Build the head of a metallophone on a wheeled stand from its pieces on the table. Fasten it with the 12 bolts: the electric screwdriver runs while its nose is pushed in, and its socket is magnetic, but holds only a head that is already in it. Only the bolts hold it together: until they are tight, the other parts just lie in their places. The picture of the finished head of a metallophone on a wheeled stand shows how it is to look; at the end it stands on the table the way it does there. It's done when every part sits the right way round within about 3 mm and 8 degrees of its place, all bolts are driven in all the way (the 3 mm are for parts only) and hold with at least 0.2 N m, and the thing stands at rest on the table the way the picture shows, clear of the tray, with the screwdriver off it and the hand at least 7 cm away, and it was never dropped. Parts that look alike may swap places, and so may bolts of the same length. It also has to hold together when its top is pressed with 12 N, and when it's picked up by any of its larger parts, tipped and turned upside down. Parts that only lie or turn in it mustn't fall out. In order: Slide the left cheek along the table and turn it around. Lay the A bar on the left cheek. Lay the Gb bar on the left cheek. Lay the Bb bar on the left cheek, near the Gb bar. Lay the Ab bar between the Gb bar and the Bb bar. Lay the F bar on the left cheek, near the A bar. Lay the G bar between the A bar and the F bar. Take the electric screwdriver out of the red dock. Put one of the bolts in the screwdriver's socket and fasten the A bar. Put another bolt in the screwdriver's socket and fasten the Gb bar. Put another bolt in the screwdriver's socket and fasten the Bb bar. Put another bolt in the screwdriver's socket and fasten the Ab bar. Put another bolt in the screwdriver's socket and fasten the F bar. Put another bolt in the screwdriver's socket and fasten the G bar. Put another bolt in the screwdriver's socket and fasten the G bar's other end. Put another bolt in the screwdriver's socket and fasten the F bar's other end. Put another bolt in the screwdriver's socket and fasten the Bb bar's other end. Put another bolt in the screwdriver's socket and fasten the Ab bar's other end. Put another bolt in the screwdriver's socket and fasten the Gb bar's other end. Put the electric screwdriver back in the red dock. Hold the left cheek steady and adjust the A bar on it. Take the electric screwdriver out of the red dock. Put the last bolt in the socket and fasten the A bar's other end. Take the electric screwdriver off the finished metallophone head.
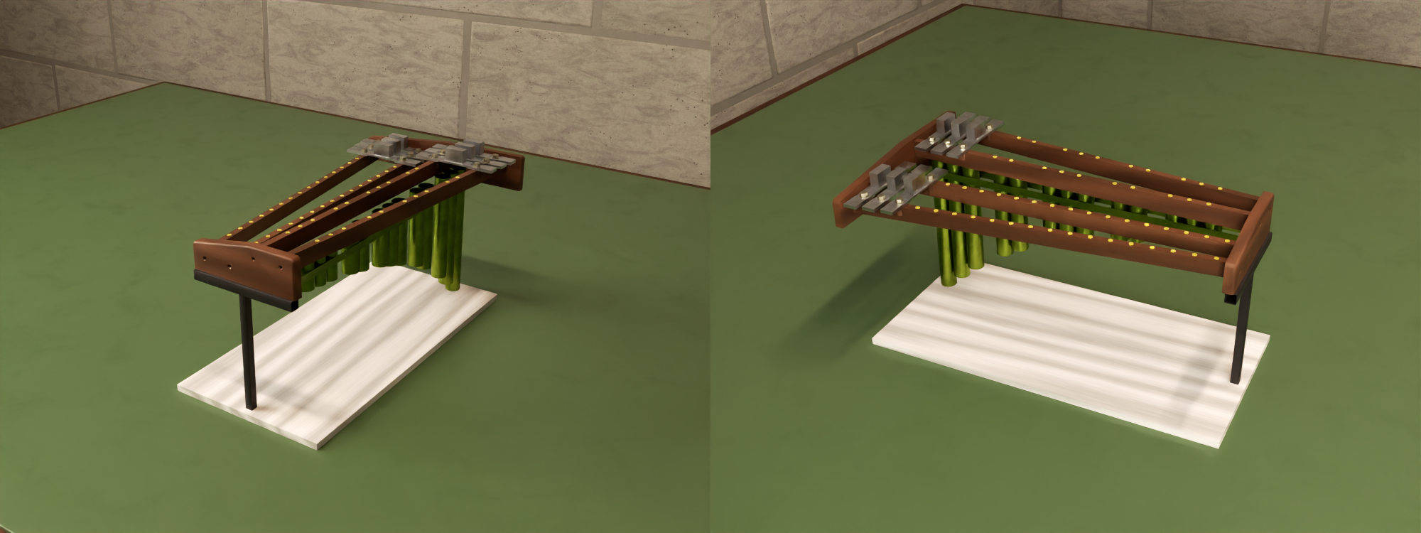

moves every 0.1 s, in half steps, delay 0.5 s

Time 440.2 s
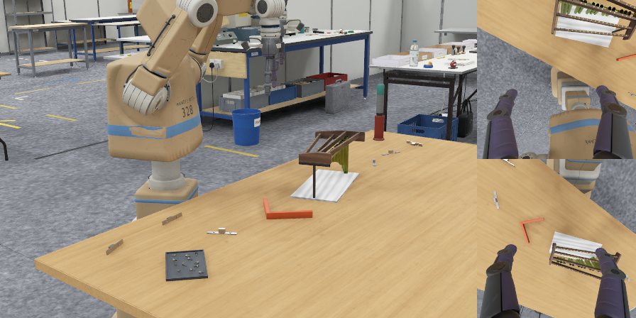C516 R527571707500600500517500598126t500426646i500574647e474511691 L537562778500600500482500402126t500575646i500426647e486507805

R497498500 L497498500
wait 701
R497500500 L497500500
Re507496491 Le512496507
Re510492480 Le516488515
Re514488475 Le522484520
R496500499e514486475 Le527482524
R497500500e514484473 L497500500e529480528
Re516482472 Le530478530
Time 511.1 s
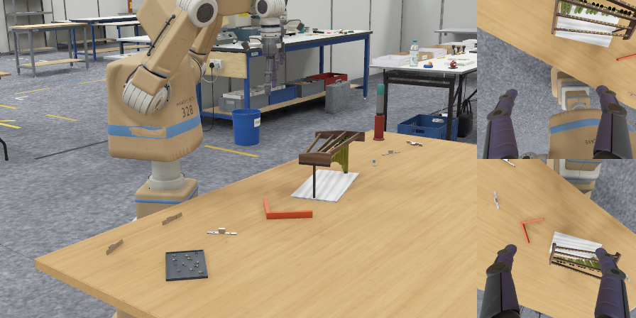C516 R527571707500600500517500598126t500426646i500574647e474511690 L537562778500600500482500402126t500575646i500426647e487506806

Re516480472 Le530476530
Re518478471 Le531476529
Re518478473 Le532476527
Re518478476 Le530474526
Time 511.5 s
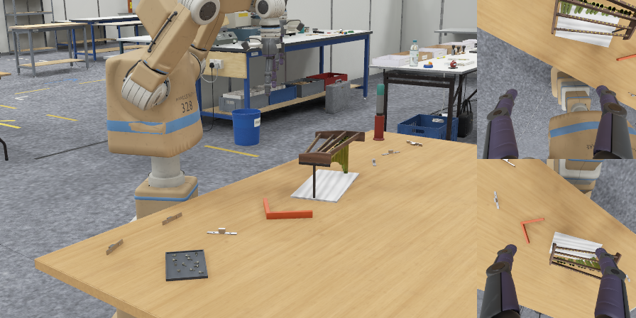C516 R527572707500600500517500598126t500426646i500574647e477507685 L537562778500600500482500402126t500575646i500426647e491502811

Re519478479 Le528476522
Re518480481 L496498502e527478518
Re517480485 Le525478514
Re515480487 Le521478512
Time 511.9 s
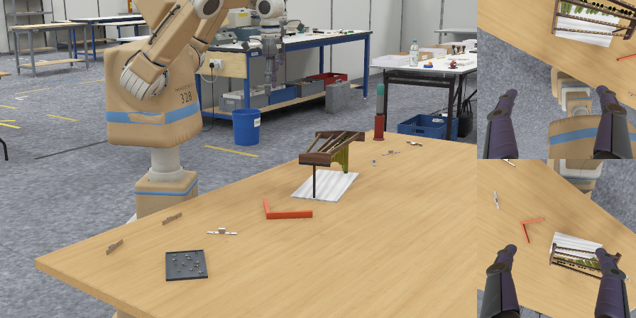C516 R527572707500600500517500598126t500426646i500574647e480502679 L537563778500600500482500402126t500575646i500426647e497496818

Re514482488 Le521480509
R496496499 L497496500e518482506
Le516486505
R497496500
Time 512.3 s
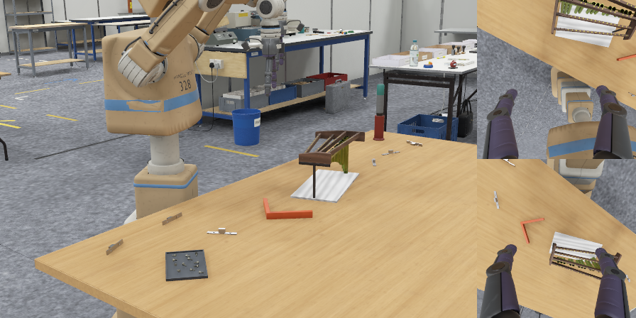C516 R527572707500600500517500598126t500426646i500574647e483497674 L537563778500600500482500402126t500575646i500426647e502491822

Re508492499 Le510492500
hold
L497494500
hold
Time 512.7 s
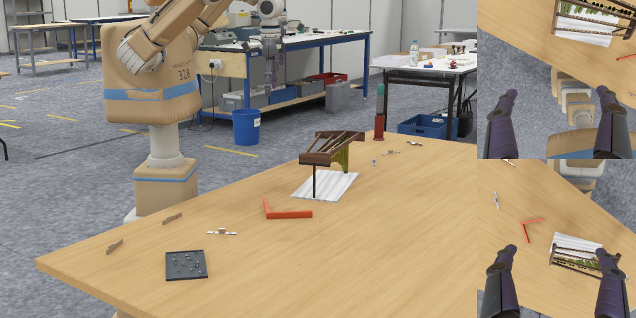C516 R527572707500600500517500598126t500426646i500574647e485493672 L537563778500600500482500402126t500575646i500426647e506487824

hold
hold
hold
hold
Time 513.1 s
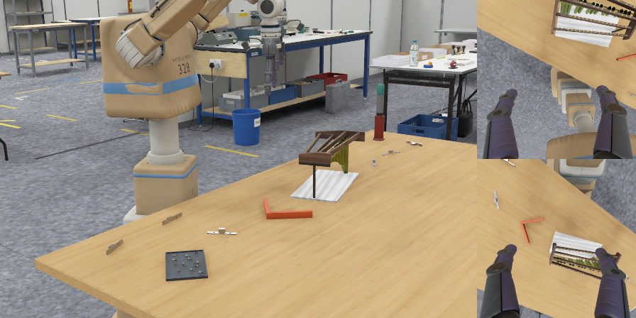C516 R527572707500600500517500599126t500426646i500574647e486492672 L537563778500600500482500402126t500575646i500426647e507485825

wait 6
B500500498
B500500490
B500500477
B500500463
B500500449
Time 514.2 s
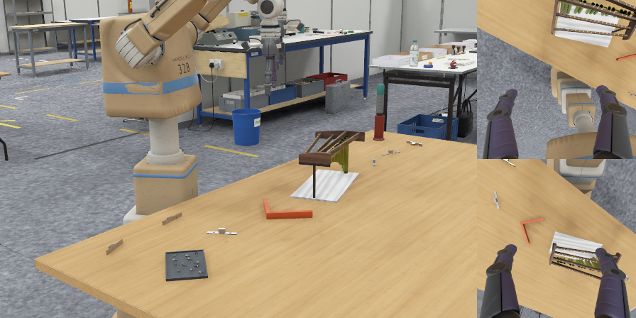C516 R527571707500600500517500599126t500426646i500574647e486492672 L537562778500600500482500402126t500575646i500426647e507485825

B500500438
B500500431
B500500426
B500500424
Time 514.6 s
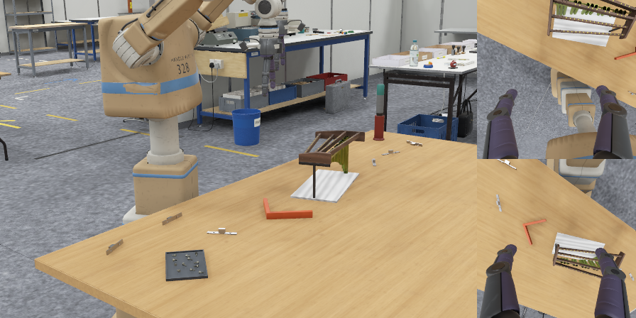C516 R523571700500600500525500597126t500426646i500574647e481492669 L538562770500600500474500403126t500575646i500426647e511485821

B500500428
B500500433
B500500439
B500500451
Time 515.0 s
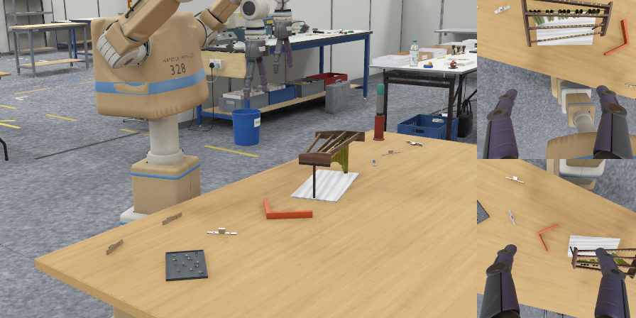C516 R512571686500600500542500591126t500426646i500574647e463492662 L539562752500600500457500410126t500575646i500426647e522485805

B500500463
B500500479
B500501492
B501506499
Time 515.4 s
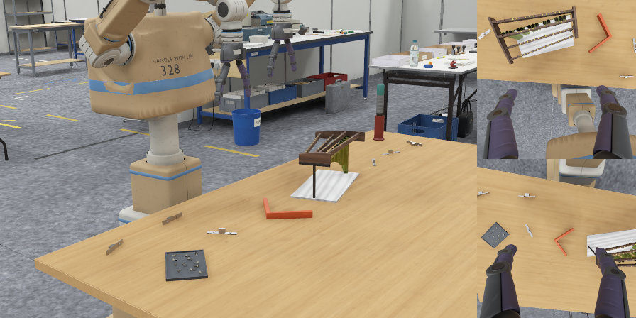C516 R495571672500600500560500580126t500426646i500574647e443492659 L536562730500600500439500421126t500575646i500426647e530485787

B502515501
B503525500
B505534500
B506542500
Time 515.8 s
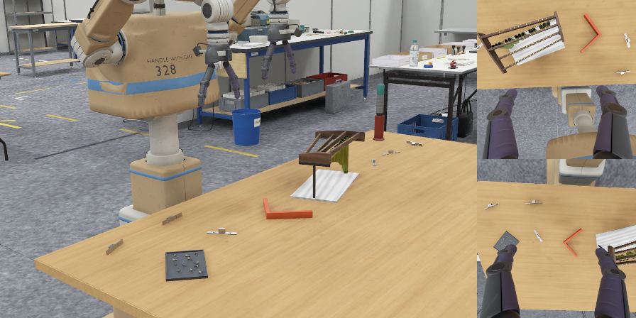C516 R490571669500600500565500576126t500426646i500574647e436492659 L534562725500600500435500424126t500575646i500426647e532485781

B507549500
B508555500
B508562500
B509567500
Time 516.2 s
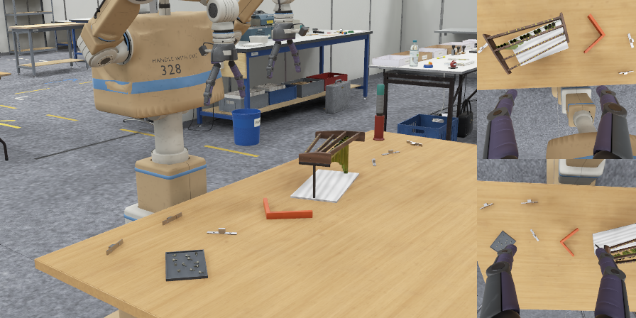C516 R497571675500600500565500576126t500426646i500574647e444492666 L541562731500600500435500424126t500575646i500426647e539485787

B509568500
B510570500
B510572500
B509570500
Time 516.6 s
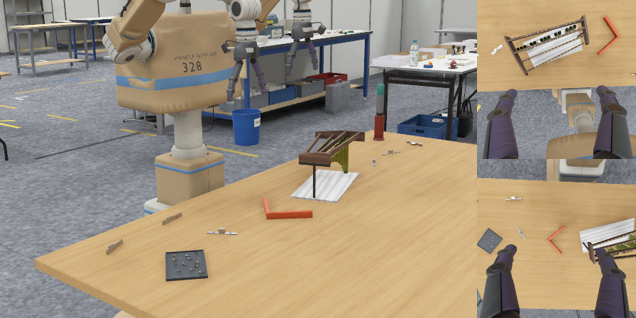C516 R514572690500600500565500576126t500426646i500574647e461492681 L558562746500600500435500424126t500575646i500426647e556485802

B509569500
B509565500
B509561500
B508554500
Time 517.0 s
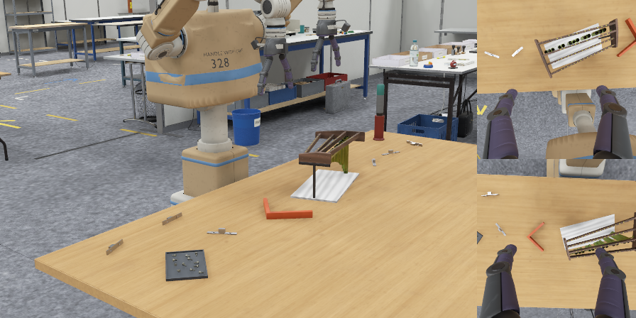C516 R537571710500600500565500576126t500426646i500574647e483492700 L581562766500600500435500424126t500575646i500426647e578485822

R494498498 B506548500
B505540500
B504531500
B503522500
